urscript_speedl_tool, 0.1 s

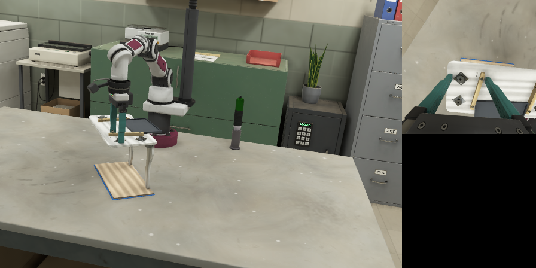R -222 462 1303, -1 100 1, -44 -1 90, 80. Camera 669, 3 32 95, 100 -9 0

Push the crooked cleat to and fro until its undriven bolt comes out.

speedl(in_tool([0.000, 0.000, 0.000, 0.00, 0.00, 0.00]), a=5)
rq_move(1)
